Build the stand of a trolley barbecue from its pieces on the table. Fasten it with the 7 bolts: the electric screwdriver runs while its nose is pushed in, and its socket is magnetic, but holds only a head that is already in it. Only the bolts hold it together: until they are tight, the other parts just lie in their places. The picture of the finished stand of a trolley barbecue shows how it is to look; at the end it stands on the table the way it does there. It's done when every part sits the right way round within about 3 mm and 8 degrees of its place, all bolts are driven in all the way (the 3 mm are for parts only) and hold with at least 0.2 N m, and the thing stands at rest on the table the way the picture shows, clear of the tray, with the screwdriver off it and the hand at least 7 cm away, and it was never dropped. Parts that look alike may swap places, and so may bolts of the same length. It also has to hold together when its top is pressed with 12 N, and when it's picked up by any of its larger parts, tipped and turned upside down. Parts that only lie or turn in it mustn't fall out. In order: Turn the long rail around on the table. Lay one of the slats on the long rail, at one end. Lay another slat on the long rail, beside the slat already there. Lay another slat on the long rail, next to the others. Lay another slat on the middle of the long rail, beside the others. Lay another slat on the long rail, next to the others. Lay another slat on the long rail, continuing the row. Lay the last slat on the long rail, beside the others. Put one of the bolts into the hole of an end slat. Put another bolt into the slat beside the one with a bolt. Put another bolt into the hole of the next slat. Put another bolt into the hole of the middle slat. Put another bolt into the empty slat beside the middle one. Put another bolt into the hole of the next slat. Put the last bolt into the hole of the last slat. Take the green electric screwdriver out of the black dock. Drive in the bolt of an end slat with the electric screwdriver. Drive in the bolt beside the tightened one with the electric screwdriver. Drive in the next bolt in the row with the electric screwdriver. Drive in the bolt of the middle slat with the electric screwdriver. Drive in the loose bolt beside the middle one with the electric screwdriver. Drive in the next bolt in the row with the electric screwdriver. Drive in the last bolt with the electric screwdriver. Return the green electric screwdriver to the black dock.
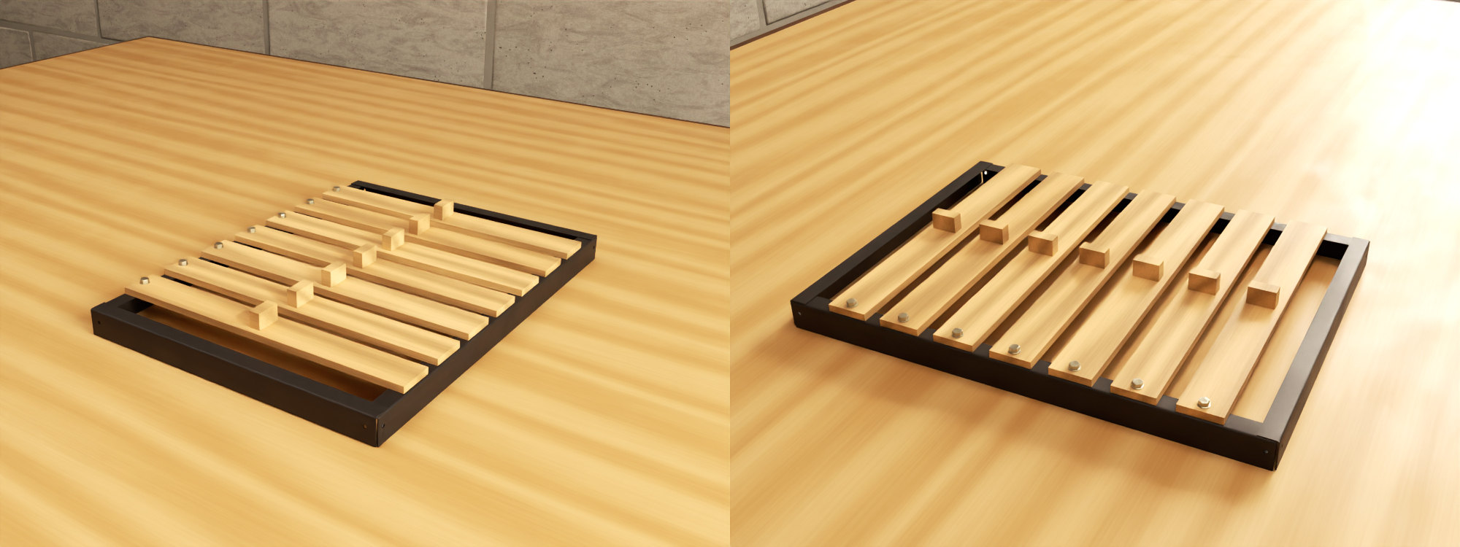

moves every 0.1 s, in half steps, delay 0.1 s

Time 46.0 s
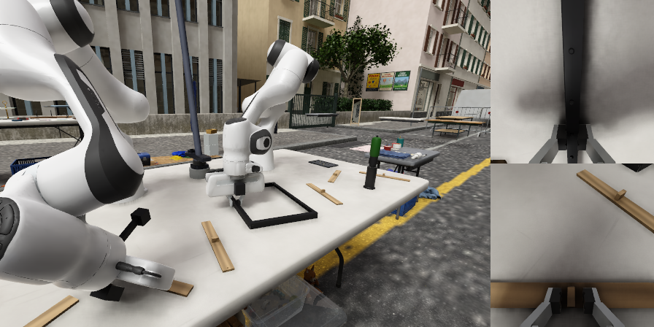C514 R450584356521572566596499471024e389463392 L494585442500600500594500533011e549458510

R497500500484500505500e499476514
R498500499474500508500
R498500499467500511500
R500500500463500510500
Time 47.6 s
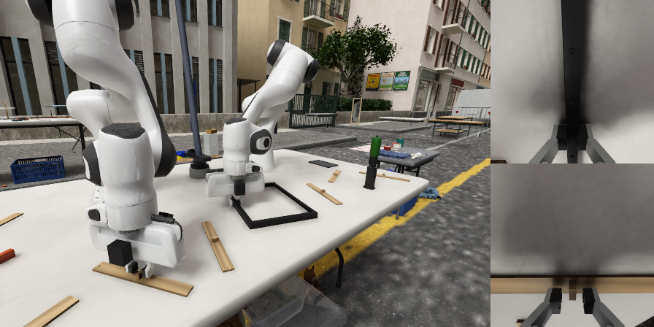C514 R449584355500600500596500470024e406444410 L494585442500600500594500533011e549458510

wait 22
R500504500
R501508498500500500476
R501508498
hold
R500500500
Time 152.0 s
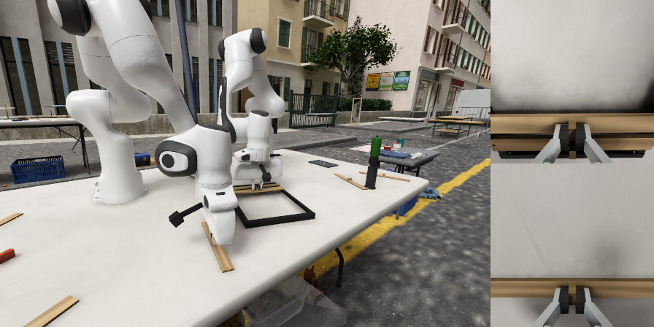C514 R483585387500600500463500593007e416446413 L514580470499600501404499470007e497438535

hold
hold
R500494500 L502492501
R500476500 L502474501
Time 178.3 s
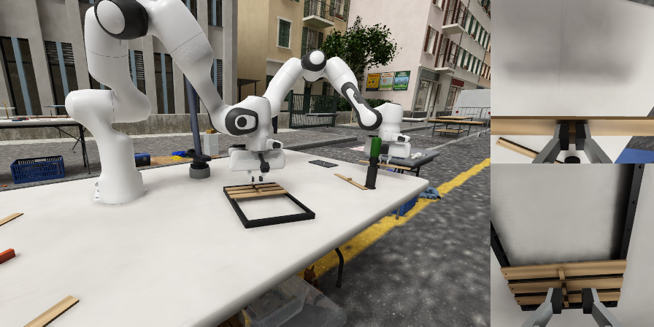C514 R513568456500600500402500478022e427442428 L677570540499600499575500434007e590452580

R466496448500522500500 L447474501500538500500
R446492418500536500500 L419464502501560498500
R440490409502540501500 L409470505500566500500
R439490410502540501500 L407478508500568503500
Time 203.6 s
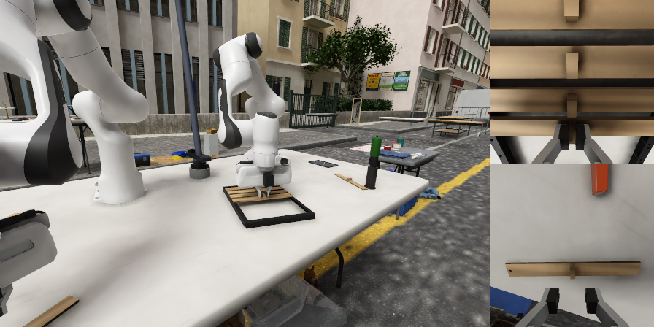C514 R412574315500600500540500592030e383449401 L519581452499600500596500529007e492447527

R508538499502498501500
R508544496
R508542499500498500500
R503534500
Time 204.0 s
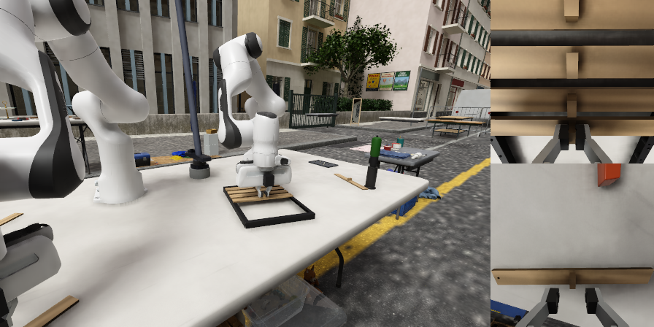C514 R413582315500600501539499592030e385455397 L519581452499600500596500529007e492447527

R500518500
R500508500
hold
R500500500500500500470
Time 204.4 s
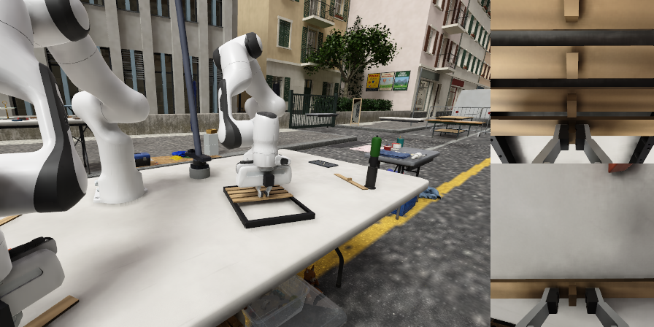C514 R413585315500600500538500592030e385456396 L519581452499600500596500529007e492447527

hold
hold
hold
hold
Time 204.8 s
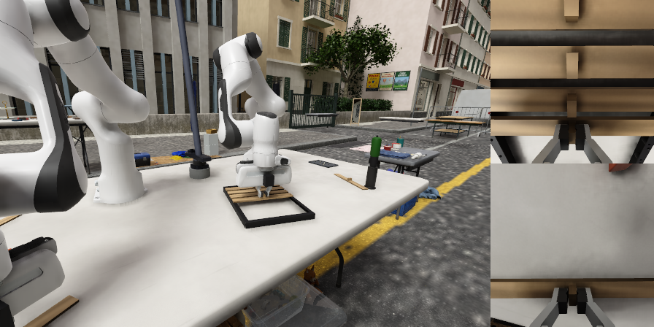C514 R413585315500600501538499592007e385456396 L519581452499600500596500529007e492447527

hold
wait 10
L499502502500500500515
hold
hold
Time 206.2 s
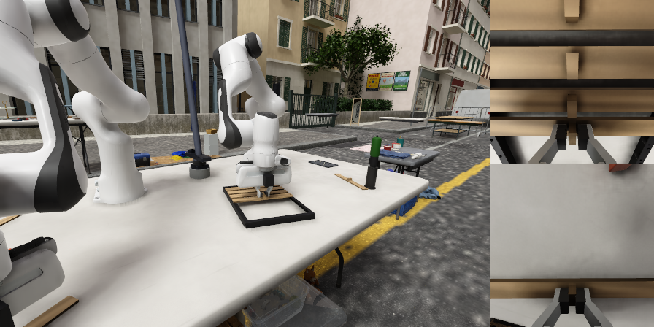C514 R413585315500600501538499592007e385456396 L519581452500600500596500529022e492447527

hold
R502490501 L500490500
R502470501 L498472499
R505442504500498500500 L506450509500492500500
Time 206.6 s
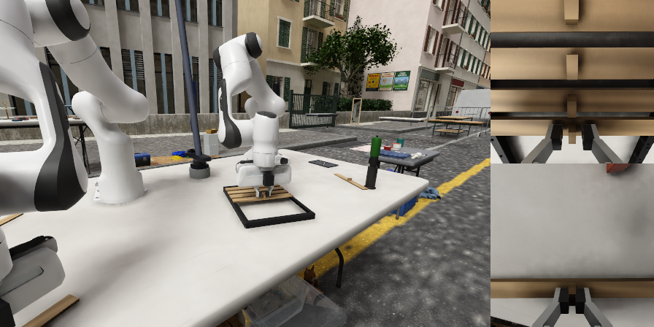C514 R414583315500600500538500592007e385455397 L519579452500600500596500529022e493445529

R508418509500494500500 L521432525500478500500
R523418527500486500500 L537434547500460500512
R542440554500474500500 L552452568500444500500
R559470576502464501500e506460542 L561468580501434498500
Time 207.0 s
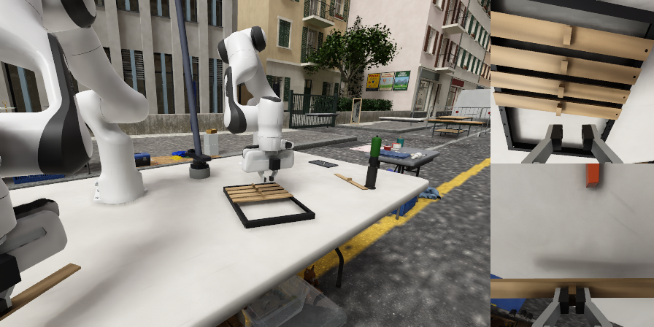C514 R419568321501600500528500596007e385444406 L526566461500600499585501553032e499435540

R562486581502458501500 L564472582501430498500
R562492581500458500500 L561474582502432501500
R565492578501462498500 L561480585502434501500e496482556
R566492576500462500500 L561482585503436500500e449502552
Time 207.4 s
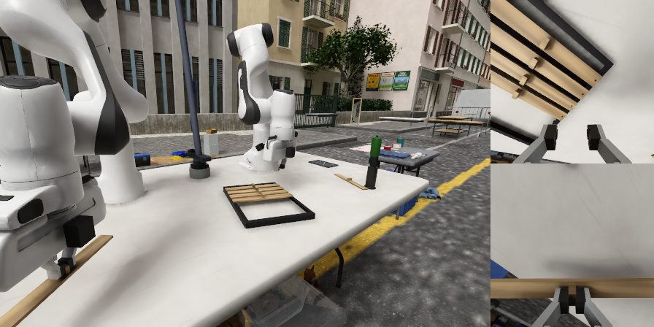C514 R432565337500600500499500600007e388438414 L539561478499600500549501587034e505428552

R566498579502460501500 L563476579502436497500
R571500585502460501500 L570474577501432498500e438516541
R573498583501460498500 L575480577500430500500
R575496583501458498500 L579488578500430500500e461516506
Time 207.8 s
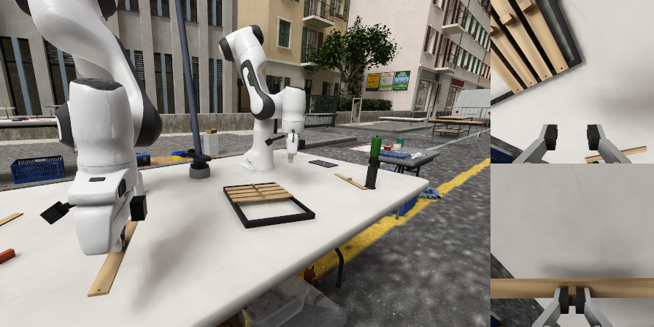C514 R447565354500600500470500595007e392435419 L553556494499600499502501600034e494430561

R573496583500458500500 L580492577503430500500
R571496585500458500500 L583492573503430500500
R571494585500458500500 L587494574501430498500e499508467
R570496584502458501500 L590496574501430498500
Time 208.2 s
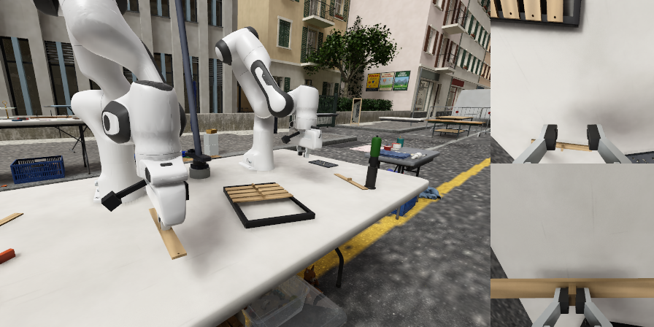C514 R462564372500600499442500581007e397432424 L570555509499600499453500588034e491432558

R570500584503458500500 L589500571501430498500e533498452
R570506584503458500500 L589506565501432498500
R569508585501458498500 L597512557501432498500e589486447
R564506582500460500500 L600520546501434498500
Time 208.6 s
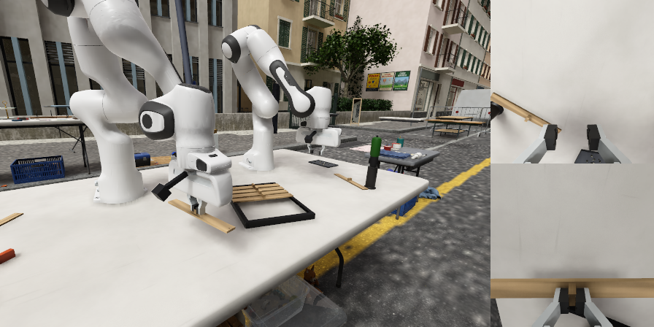C514 R477565389499600500420500560007e402433425 L590556523499600500416500554034e503430547

R557504572500466500500 L589526528501444498500e620486472
R550502560501470498500 L574530515501452498500
R547502554501472498500 L566530504500458497500e598500485
R545502550501474498500 L562528496500464497500e572516466
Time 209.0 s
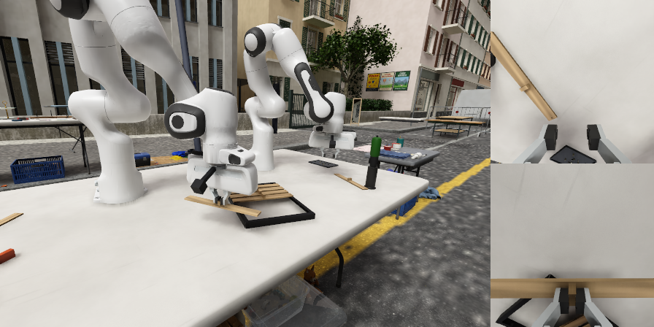C514 R488565403500600499408500539007e407434425 L606562527499600500402499519034e527428543

R543502546502476501500 L560530490500470497500e546532437
R543502546502476501500 L558532488500470497500e531548418
R550502560501470498500 L562540484500468497500
R559504576501462498500 L566544474498468499500
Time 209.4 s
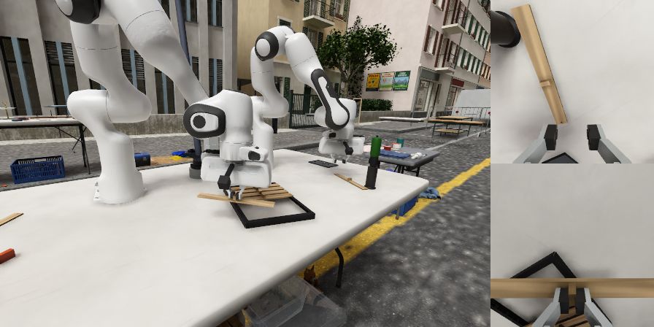C514 R498566414499600500402499521007e412437423 L618569525500600500400500496034e535437527

R565506583500458500500 L557540477500474500500
R568506583500460500500e545530486 L539528484500482500500
R570506584501460498500 L522514491498490499500
R567506584500460497500
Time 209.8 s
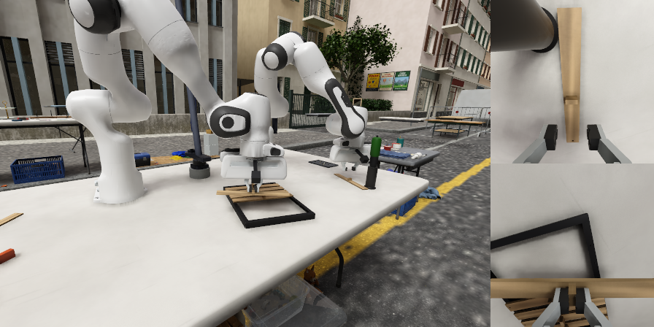C514 R512567431499600500400499490007e421443421 L627575521499600500402499481034e541446518

R552524571498466499500 L501500498
R534546548498476499500
R517552525501488498500
R507542510 L500500500
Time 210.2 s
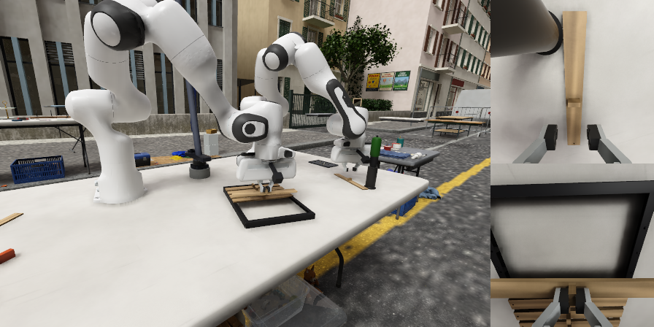C514 R521574442499600500404499472007e432451420 L627575521500600500402500481034e542446518

R502524501
hold
hold
R498500499
hold
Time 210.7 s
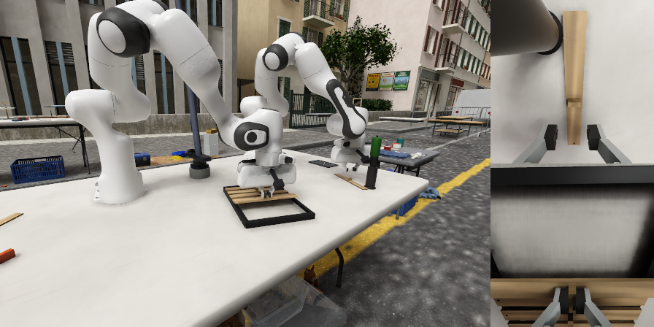C514 R521577442500600500404500472007e433453419 L627575521500600500402500481034e542446518

hold
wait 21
R499504502
R499510504501498498500
R499512504
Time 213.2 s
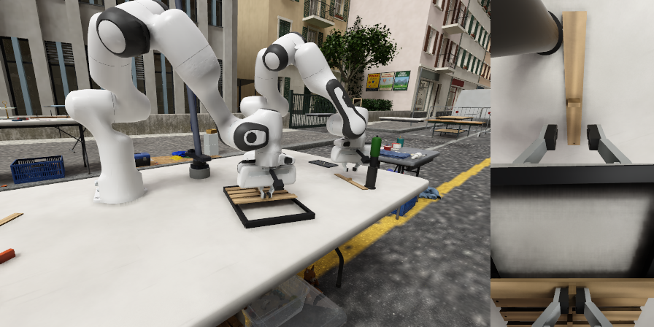C514 R521578443500600500404500471007e433453419 L627575521500600500402500481034e542446518

R502510501
R503506500
R500506500
R500504500
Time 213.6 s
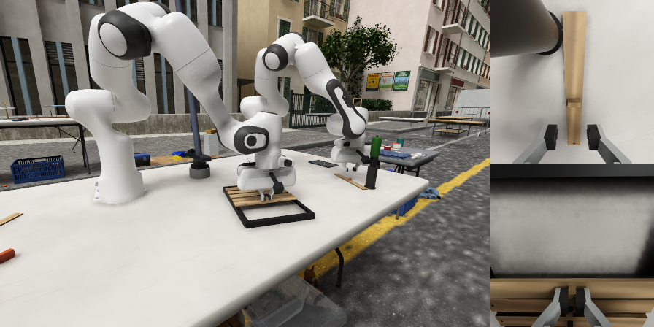C514 R521580443501600500404501471007e434454419 L627575521500600500402500481034e542446518

R500506500
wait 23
R501506498
R504504498
R506502495
R506502495
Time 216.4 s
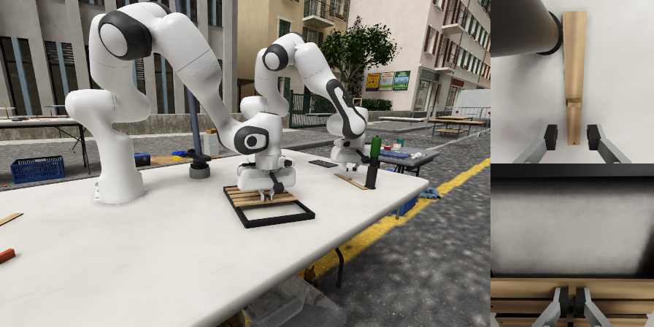C514 R521580443501600500404501471007e435455419 L627575521500600500402500481034e542446518

hold
R502502501
R500504503
hold
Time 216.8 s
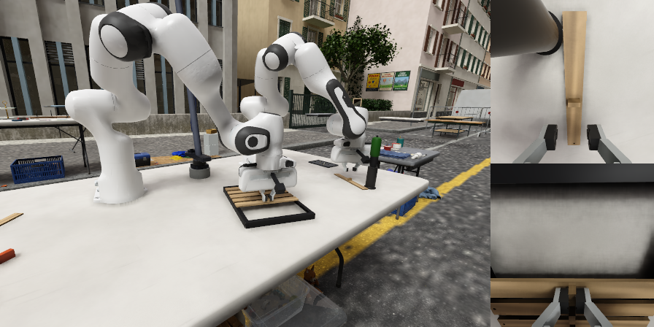C514 R522580442501600500404501471007e435455419 L627575521500600500402500481034e542446518

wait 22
R499500502
R499498502499498502500
hold
R499500502
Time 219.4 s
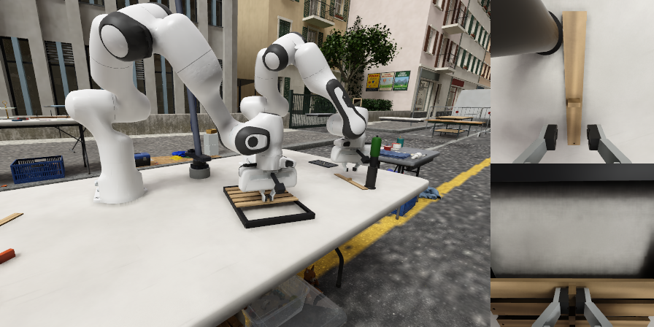C514 R522580442500600500404500471007e435455419 L627575521500600500402500481034e542446518

R498504499
hold
R500504500
hold
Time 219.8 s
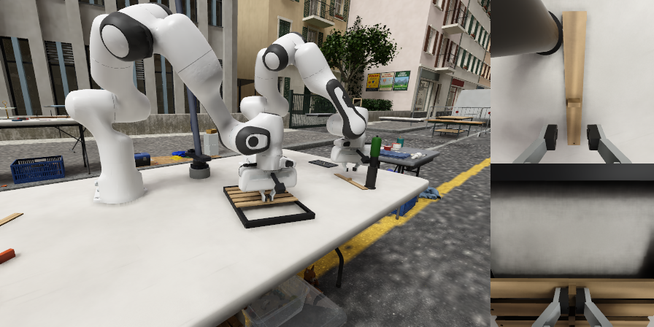C514 R522581442500600500404500471007e435455419 L627575521500600500402500481034e542446518

hold
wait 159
L501502498
L501512496
L500526490
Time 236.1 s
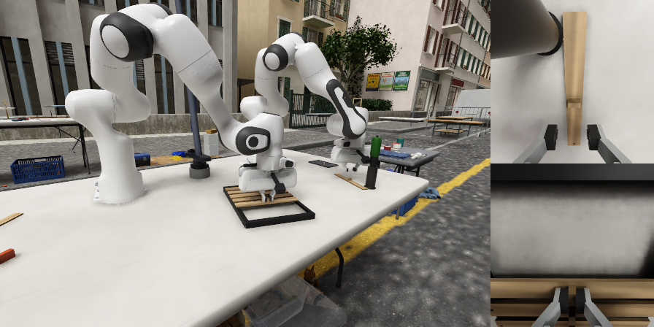C514 R522581442500600500404500471007e435455419 L627576521500600500402500481034e542447518

L497538488
L495544486
L497538490
L500526497
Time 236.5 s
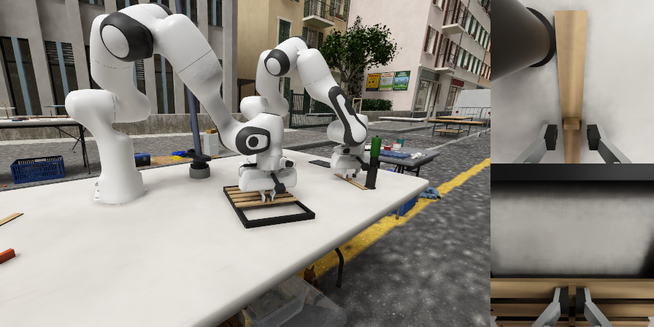C514 R522581442500600500404500471007e435455419 L627584518499600500402499481034e544452513

hold
hold
L500500500
L500500500500500500466
hold
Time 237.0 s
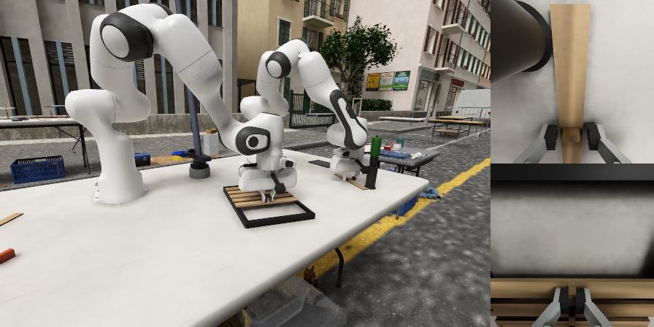C514 R522581442500600500404500471007e435455419 L627586518500600500402500481034e545453512

hold
hold
hold
hold
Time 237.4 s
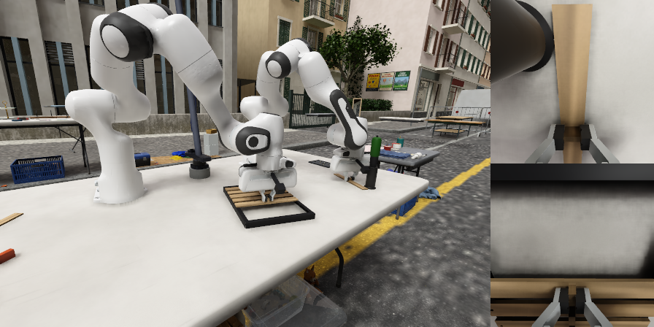C514 R522581442500600500404500471007e435455419 L627586518500600500402500481017e545453512

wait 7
L497498500
L486490499
L470482497
L449484492
L431492486
